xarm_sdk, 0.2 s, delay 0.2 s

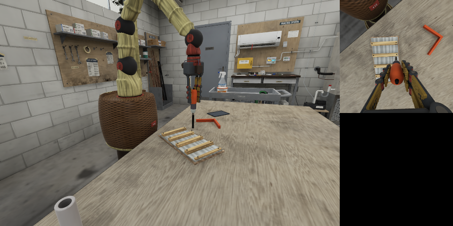R 493 -72 977, 0 1 -100, 56 83 0, 34. Base. Camera 712 -817 1141, -41 86 -29, 91 42 -3
arm.set_servo_cartesian([493.4, -72.0, 976.7, 179.7, -0.2, 145.7])
arm.set_gripper_position(216)
base.move(0.0, 0.0, 0.0)

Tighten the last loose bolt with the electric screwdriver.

arm.set_servo_cartesian([493.8, -68.1, 972.1, 179.6, 0.0, 145.8])
arm.set_gripper_position(0)
